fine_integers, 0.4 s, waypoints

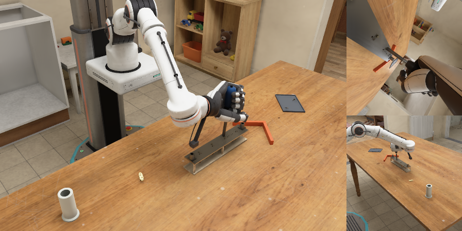R 779 28 163, 65 74 -17, -76 63 -17, 0, tips 49 92 145, 29 60 90, 7 56 92, -14 51 85, -31 49 80. Base. Camera 1228 -779 717, -60 58 -55, 69 73 1
77916,2770,16328,-8611,15450,4921,0,4928,9182,14533,2945,5966,8992,749,5574,9184,-1364,5109,8521,-3120,4894,8024,0,0,0

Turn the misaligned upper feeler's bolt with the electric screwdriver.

77407,3405,16293,-9312,15130,5559,0,4863,9259,14505,2972,6370,8496,696,6516,8550,-1478,6088,7899,-3134,5590,7324,-4,5,0
